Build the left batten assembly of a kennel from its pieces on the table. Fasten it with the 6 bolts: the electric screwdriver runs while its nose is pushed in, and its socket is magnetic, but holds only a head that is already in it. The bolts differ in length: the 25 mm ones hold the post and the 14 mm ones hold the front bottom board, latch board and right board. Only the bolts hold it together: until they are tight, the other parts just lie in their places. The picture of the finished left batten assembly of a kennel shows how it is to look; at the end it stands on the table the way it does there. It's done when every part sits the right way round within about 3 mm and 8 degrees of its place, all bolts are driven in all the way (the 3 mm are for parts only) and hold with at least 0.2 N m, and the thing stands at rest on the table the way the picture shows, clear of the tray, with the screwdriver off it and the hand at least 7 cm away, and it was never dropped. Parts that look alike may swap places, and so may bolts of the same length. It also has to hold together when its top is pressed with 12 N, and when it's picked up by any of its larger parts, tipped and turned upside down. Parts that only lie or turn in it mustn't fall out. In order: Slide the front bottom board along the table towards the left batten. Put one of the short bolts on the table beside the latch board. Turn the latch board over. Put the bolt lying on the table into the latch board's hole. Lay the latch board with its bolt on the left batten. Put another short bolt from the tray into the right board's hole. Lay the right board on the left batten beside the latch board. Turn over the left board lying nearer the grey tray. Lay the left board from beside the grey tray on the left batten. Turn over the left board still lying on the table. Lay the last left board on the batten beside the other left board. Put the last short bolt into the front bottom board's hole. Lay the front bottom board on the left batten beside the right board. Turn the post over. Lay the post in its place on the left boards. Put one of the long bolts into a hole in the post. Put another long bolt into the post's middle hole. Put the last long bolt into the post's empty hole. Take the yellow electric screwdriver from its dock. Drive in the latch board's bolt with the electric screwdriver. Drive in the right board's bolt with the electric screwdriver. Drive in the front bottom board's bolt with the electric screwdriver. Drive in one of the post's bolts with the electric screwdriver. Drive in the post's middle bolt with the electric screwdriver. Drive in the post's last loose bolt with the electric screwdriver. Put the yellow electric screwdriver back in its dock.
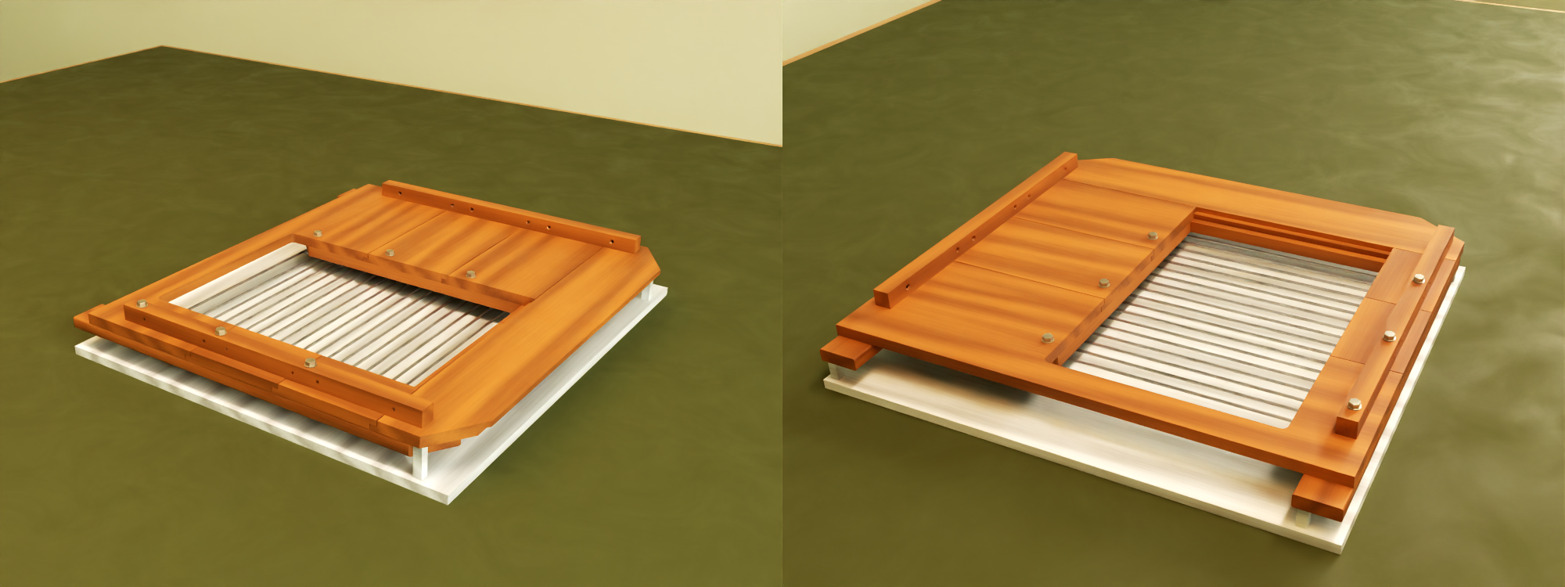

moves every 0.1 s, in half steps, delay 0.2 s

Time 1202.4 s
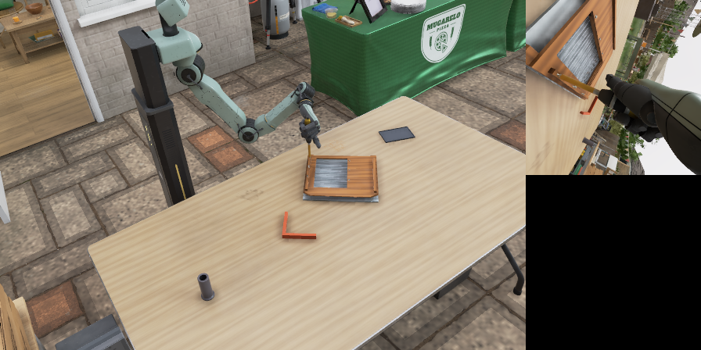C539 R512790661438537431576507435000t580614594i528539586m507537570r485536561e453811720

hold
hold
hold
R500508500
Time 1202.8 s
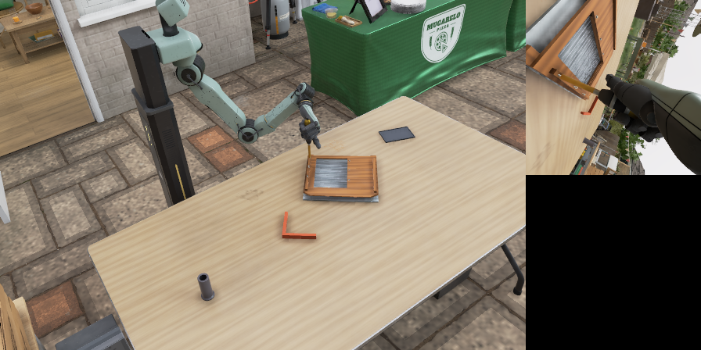C539 R512791661438537431576507435000t580614594i528539586m507537570r485536561e452811720

hold
hold
hold
R499508498
